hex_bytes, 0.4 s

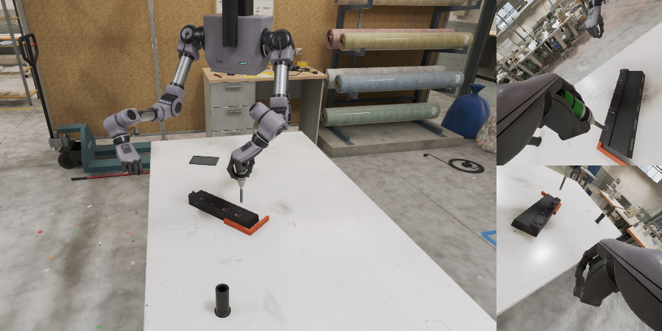R -453 688 1261, 0 100 1, 64 1 -77, 0, tips 15 41 108, 21 50 109, 5 44 70, -11 41 62, -27 38 56. L -15 600 1118, -1 100 3, 98 1 22, 29, tips 15 -24 124, 22 -68 126, 5 -68 126, -12 -43 56, -28 -40 51. Base. Camera 831, 1 45 89, 100 -2 0

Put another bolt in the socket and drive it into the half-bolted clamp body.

800800800800800800FE6800800800800800800800800800800800800800800800800800800800800800DB97F87C27DB8008267F280081A7F3800800800800800800800800800
